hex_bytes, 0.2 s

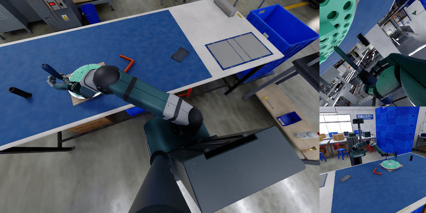R -631 544 416, -55 -10 83, -83 -3 -55, 24, tips 15 29 123, 21 68 125, 4 69 125. Base. Camera 697, 0 93 36, 100 0 0

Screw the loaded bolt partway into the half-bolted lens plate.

82A8007FD800800800E7C800800800800800800800800800800800800
